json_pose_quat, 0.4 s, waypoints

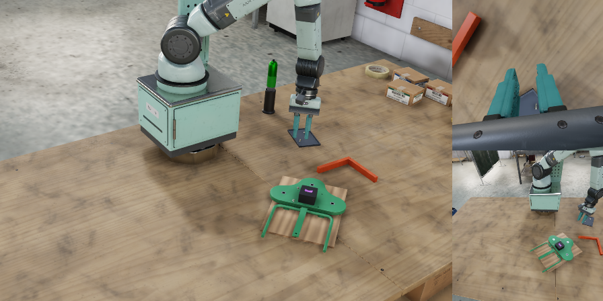R 209 291 836, 16 -16 -97, -70 -71 0, 26. Camera 1353 -860 1736, -68 51 -52, 57 82 5
{"arm": {"position": [0.209, 0.291, 0.836], "rotation": [0.042, 0.919, -0.377, 0.106], "gripper": 0.026}}

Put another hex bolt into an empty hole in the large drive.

{"arm": {"position": [0.116, 0.386, 0.817], "rotation": [0.033, 0.969, -0.169, 0.174]}}
